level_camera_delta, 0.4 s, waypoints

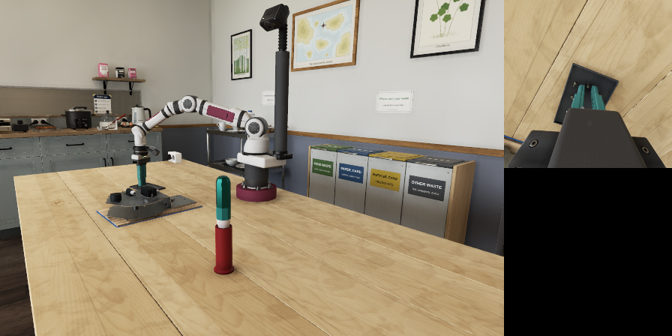R -512 357 1452, -3 100 2, 39 0 92, 12. Camera 377, 0 19 98, 100 -1 0

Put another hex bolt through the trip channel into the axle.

R500504499500499500496
